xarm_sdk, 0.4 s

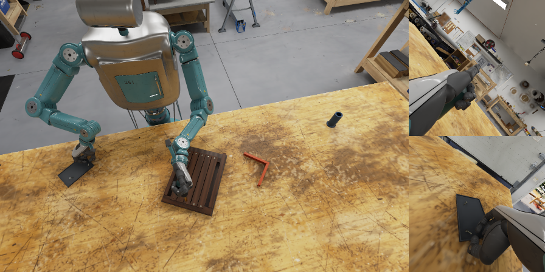R 413 -315 12, 15 6 -99, 5 -100 -6, 3, tips 18 34 107, 19 60 108, 7 44 74. L 743 118 265, 75 -66 6, -66 -75 -4, 0, tips 65 -95 80, 22 -33 67, 5 -29 63. Base. Camera 965 223 961, -54 6 -84, 14 99 -3
right.set_servo_cartesian([412.6, -315.1, 11.6, -176.7, -8.5, 2.2])
right.set_gripper_position(25)
right.move_thumb(17.7, 34.0, 106.7)
right.move_index(18.7, 59.8, 108.3)
right.move_middle(6.7, 43.7, 74.1)
left.set_servo_cartesian([743.5, 117.7, 265.4, -35.0, -85.8, 173.9])
left.set_gripper_position(0)
left.move_thumb(64.7, -95.4, 79.9)
left.move_index(21.7, -32.5, 66.8)
left.move_middle(5.0, -28.7, 63.4)
base.move(0.0, 0.0, 0.0)

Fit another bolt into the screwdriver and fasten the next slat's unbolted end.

right.set_servo_cartesian([411.6, -314.3, 8.4, -176.7, -8.5, 2.2])
right.set_gripper_position(24)
right.move_thumb(17.6, 34.1, 106.7)
right.move_middle(6.7, 43.7, 74.2)
left.set_servo_cartesian([744.0, 117.7, 261.8, -39.6, -86.2, 178.7])
left.move_thumb(64.5, -96.1, 80.1)
left.move_index(22.3, -35.8, 62.3)
left.move_middle(5.3, -34.3, 57.5)
